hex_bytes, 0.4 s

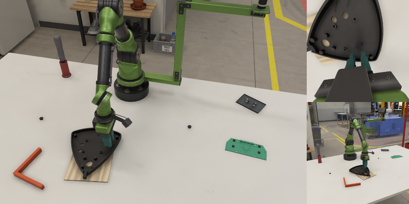R -174 833 703, 0 100 0, 16 0 99, 20. Camera 878, 0 67 74, 100 0 0

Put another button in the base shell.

4E399566280F800758BBC
